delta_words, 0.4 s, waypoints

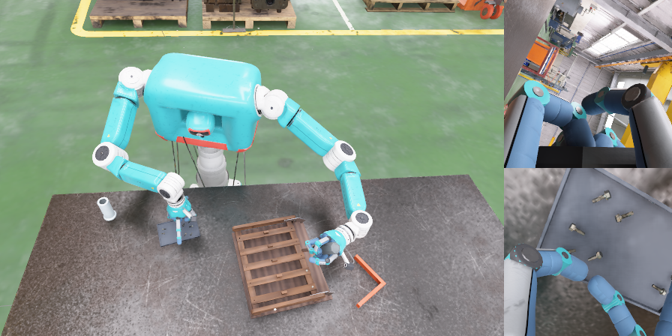R -209 1077 656, 8 100 0, -100 8 0, 6, tips 0 -10 111, 96 0 109, 0 10 111, -96 0 108. L 210 900 426, -82 0 -58, 56 -25 -79, 0, tips 0 3 115, 6 0 78, 0 -11 77, -8 0 77. Base. Camera 1105, 3 76 65, 100 -4 0

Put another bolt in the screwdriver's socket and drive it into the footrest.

R right 0 tipaway 0 close 1t500500500i500500500m500500500r500500500 L left 20 up 6 away 35 tipnear 14 tipright 10 open 3t500500500i515500440m502488440r486498440 B500500500
